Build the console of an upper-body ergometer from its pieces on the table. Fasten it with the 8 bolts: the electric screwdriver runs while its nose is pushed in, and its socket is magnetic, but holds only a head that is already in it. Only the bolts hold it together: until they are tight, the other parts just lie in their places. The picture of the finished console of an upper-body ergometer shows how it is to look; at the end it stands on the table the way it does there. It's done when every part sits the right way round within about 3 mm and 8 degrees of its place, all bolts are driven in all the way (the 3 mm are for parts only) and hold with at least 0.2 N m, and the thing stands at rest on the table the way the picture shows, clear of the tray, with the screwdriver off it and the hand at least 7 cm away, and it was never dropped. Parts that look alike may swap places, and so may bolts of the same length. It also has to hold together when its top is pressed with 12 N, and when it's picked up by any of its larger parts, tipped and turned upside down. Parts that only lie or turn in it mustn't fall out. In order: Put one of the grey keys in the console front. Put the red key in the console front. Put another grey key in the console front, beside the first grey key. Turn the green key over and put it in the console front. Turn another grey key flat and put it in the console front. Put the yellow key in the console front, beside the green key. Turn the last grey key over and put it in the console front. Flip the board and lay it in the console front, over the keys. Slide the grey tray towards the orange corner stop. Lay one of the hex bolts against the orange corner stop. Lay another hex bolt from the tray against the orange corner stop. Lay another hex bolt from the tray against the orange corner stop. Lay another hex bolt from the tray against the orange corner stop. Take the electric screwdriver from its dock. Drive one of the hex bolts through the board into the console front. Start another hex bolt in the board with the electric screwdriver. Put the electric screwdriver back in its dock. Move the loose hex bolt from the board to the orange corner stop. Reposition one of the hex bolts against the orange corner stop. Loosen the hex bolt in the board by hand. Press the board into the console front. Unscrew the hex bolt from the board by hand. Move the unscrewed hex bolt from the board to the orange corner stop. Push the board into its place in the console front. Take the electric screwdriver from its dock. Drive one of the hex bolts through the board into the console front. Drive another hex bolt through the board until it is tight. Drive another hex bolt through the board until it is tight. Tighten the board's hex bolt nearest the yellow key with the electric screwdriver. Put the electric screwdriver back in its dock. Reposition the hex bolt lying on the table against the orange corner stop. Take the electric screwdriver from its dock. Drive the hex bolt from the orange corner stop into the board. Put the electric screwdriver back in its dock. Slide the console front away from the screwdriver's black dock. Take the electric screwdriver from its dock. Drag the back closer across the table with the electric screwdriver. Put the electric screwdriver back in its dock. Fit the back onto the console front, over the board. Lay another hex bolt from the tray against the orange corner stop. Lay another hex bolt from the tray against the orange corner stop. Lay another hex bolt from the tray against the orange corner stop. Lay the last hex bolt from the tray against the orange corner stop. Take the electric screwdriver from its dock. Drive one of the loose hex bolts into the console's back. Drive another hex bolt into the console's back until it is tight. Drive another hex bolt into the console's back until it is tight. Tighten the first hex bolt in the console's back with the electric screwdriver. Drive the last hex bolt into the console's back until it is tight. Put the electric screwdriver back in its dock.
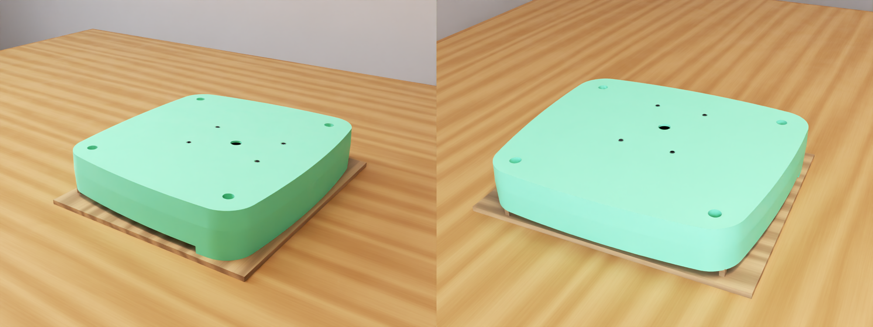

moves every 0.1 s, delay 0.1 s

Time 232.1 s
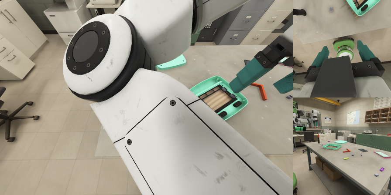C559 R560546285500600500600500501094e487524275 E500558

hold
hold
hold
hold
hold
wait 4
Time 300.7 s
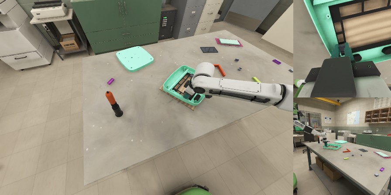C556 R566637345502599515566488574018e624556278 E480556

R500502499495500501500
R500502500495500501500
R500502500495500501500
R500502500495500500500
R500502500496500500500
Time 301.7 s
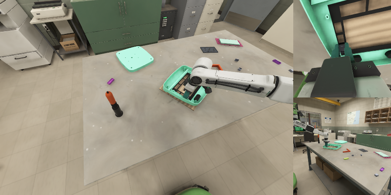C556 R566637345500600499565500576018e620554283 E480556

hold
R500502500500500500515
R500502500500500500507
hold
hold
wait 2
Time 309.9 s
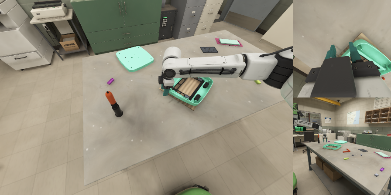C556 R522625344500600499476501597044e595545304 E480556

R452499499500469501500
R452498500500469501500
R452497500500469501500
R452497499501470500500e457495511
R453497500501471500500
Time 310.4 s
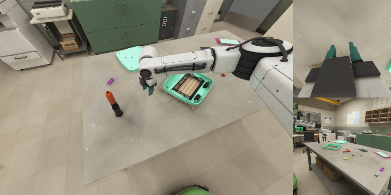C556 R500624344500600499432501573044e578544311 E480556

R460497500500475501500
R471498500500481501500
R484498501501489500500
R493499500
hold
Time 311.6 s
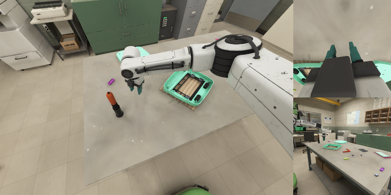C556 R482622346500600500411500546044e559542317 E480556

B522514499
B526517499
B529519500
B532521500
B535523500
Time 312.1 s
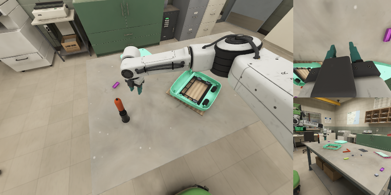C556 R483625349500600500411500546044e561545319 E480556

B537524500
B537524500
B537524499
B536523499
B534522500
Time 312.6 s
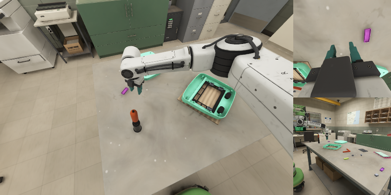C557 R483624344500600500412500547044e560544313 E480556

B532521500
B529519500
B525516500
B520513500
B516510500
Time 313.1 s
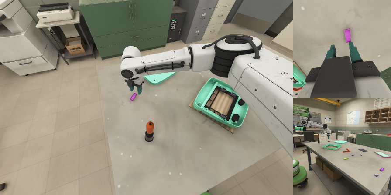C557 R483625344500600500411500546044e559545314 E480556

B511507500
hold
hold
hold
hold
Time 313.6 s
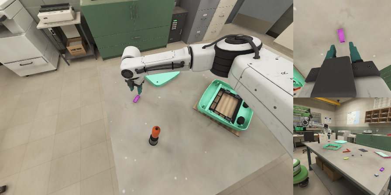C555 R484621346500600500412500547044e561540315 E480556

hold
hold
hold
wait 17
R500501500500500500466
R501507499
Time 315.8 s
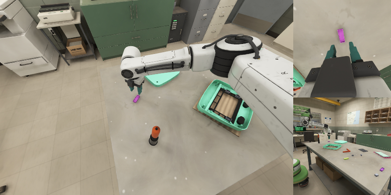C555 R484621346500600500412500547044e561540315 E480556

R501513497
R501516496
R501516496
R502515496
R502515496
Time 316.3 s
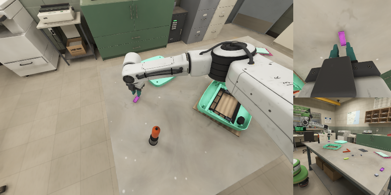C555 R485628344500600500412500547022e561544314 E480556

R502515496
R501515497
R502514497
R502513498e499505499
R501512499
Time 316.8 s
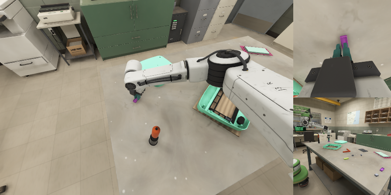C555 R486636343500600500412500547010e561549313 E480556

R499510500
hold
hold
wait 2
R501500500500500500490
hold
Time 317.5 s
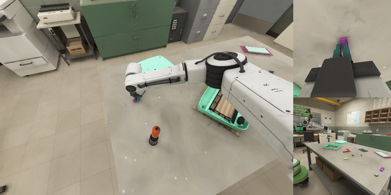C556 R487641347500600500411500546010e562553318 E480556

hold
hold
hold
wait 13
R500498500
R500488499
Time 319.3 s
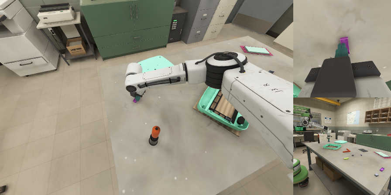C556 R487641347500600500411500546000e562553318 E480556

R501477499
R512470498500501500500
R525469498e529479502
R540476497499502500500
R547484496498502499500
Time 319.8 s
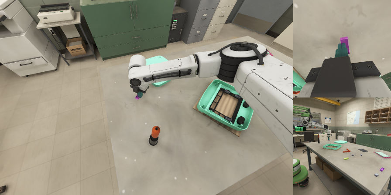C556 R494629347500600500412500547000e569547319 E480556

R550489495498503499500
R549490494499503499500e543488489
R548493493499503499500
R548494493499502499500
R549497493498502499500
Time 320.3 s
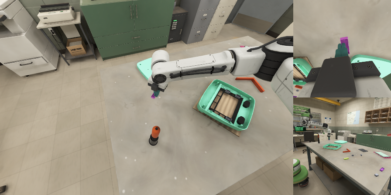C556 R522624343501600498415502552000e597540312 E480556

R551498493498503499500e538491480
R550500493499503499500
R550501494499502499500
R550501494499502499500
R551498494499503499500
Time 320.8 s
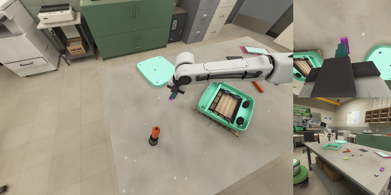C555 R544622335503600496417504556000e610536297 E480556

R550497494499503499500e529489476
R549499495499503499500
R548501495499502499500
R550503494499502499500
R551506493498503499500
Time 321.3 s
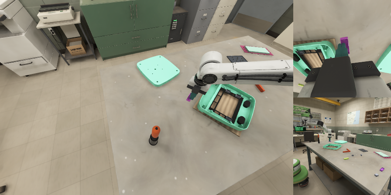C556 R574623337504600494420506559000e630533286 E480556

R550508493499503499500e518495475
R550509493499503499500
R550510494499502499500
R548513494499502499500
R544512495499502499500
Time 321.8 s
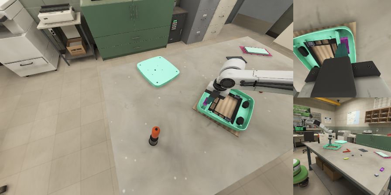C555 R598628329505600492423509563000e636531268 E480556

R535510495499502499500
R525507496
R513503498
hold
hold
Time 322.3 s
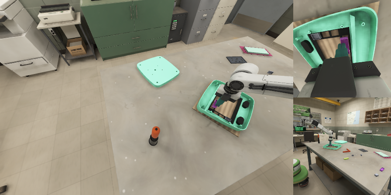C555 R610631327506599491424510565000e639533264 E480556

hold
hold
hold
R500499500500501500500
hold
hold
hold
R500500500
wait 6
R500502500
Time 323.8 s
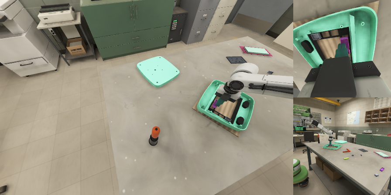C555 R610631327505599491425510565000e639533264 E480556

R500504500499500499500
R500505500498500498500
R500505501497500498500
R500505500498500498500
R500504500498500498500
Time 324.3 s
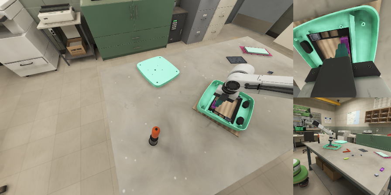C555 R610633328508599488425514565000e637534266 E480556

R500504500
hold
R500502500
R500502500
R499503500
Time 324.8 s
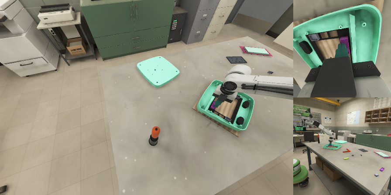C555 R610635328509599487425516565000e636535268 E480556

R499502500
R499502500
hold
R500499500
hold
hold
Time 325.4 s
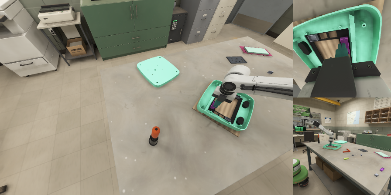C555 R609636328509599487425515565000e636535268 E480556

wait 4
R500500500
R500500501
R500500502
hold
R500500502
R500500503501500501500
R500500503502500501500
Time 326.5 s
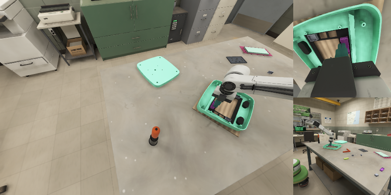C555 R609636328509599486425516565000e636536268 E480556

R500501502503500501500
R500501501503500501500
R500502501503500502500
R500502500504500502500
R501502500504500502500
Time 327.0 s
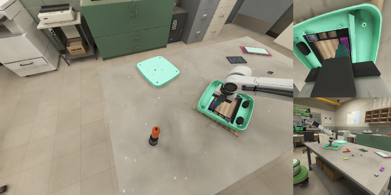C555 R609636328506599491425511565000e638537265 E480556

R501502500504500502500
R501502500504500502500
R501502500504500502500
R501502500503500501500
hold
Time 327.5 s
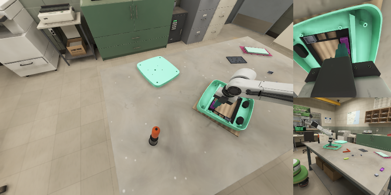C555 R610637328503600498425503566000e640538260 E480556

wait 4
R501501500500500500514
R501501500500500500508
hold
hold
hold
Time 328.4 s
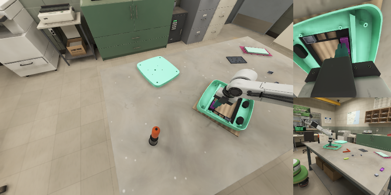C555 R610637328502600498424503566006e640538260 E480556

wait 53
R500496500
R500487500
R500477504501501500538
R499469512
R497470522500502501500
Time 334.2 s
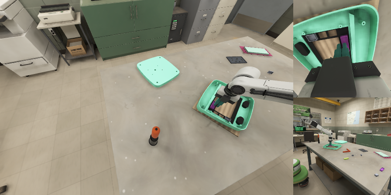C555 R610631329502600499425502566006e640533260 E480556

R494481533500503501500
R492490540501503501500e484498531
R491494542501503501500
R492493537501503501500
R494496527
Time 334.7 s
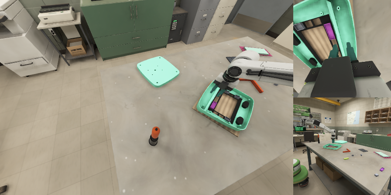C555 R607623346501600500428501569034e635532271 E480556

R496497517501501501500
R499499508
R500499502
hold
hold
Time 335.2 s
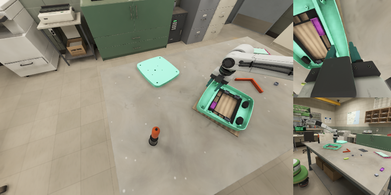C555 R605622354499600501429499571044e631533277 E480556

hold
B500499500
B499495500
B498490500
B498486500
B497482500
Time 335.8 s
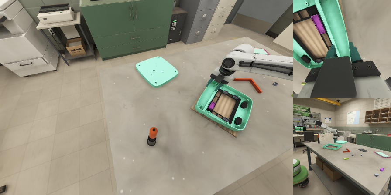C556 R605626355499600501429499570044e631538278 E480556

B496478499
B495473499
B495469500
B494466500
B493463499
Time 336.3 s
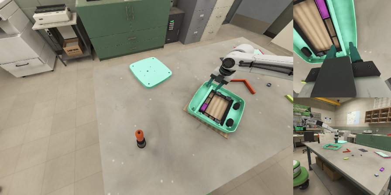C556 R603622353499600501430499571044e626533276 E480556

B493459499
B493455499
B492453500
B492451500
B491449499
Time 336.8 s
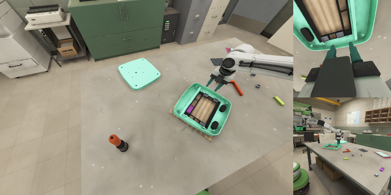C556 R607623355499600501429499571044e633535278 E480556

B491448499
B491446499
B491445499
B491445499
B490445499
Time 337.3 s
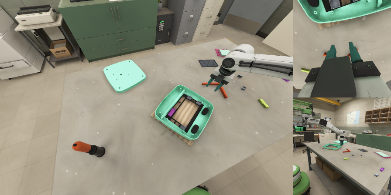C556 R609625358499600501429499571044e632536281 E480556

B490445499
B491446499
B491447500
B491448500
B491450499
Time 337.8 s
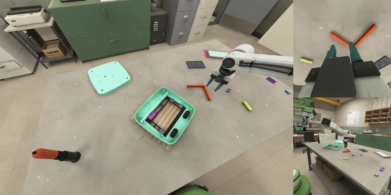C556 R609623355499600501429499571044e632534278 E480556

B492452499
B493455499
B493458499
B493461499
B493464500
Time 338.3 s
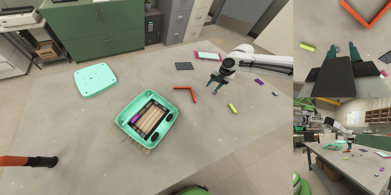C557 R608626353499600501428499569044e633538276 E480556

B494467500
B495471499
B496476499
B497480500
B498484500
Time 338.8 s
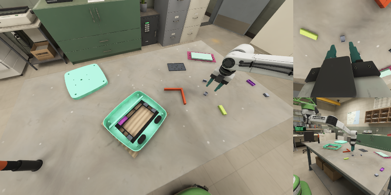C556 R609622350499600501429499571044e635533274 E480556

B498488500
B498493500
hold
hold
hold
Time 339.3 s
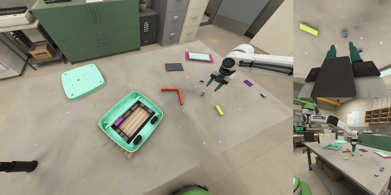C556 R603624353499600501429499570044e630535277 E480556

hold
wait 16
R499503500500500500486
R496511500
R493518500
R493520500500499500500
